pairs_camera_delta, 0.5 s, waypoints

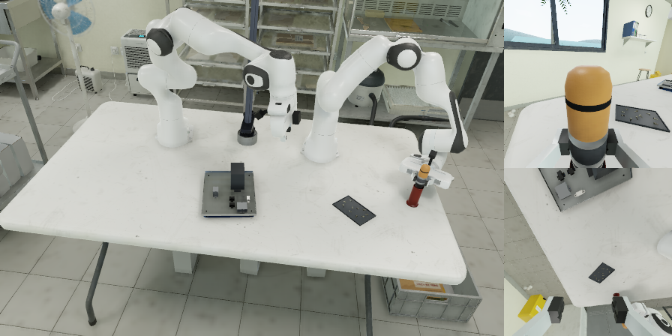R 120 -124 1388, 11 82 56, 33 -56 76, 54. L 668 50 1559, -58 43 -70, -81 -38 44, 35. Camera 1075, 4 -80 -60

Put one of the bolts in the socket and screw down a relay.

R: position x=-1 y=+2 z=-3 | L: position x=-4 y=-77 z=-59 rotation rx=-0.1 ry=+0.9 rz=+0.0 grip=-10
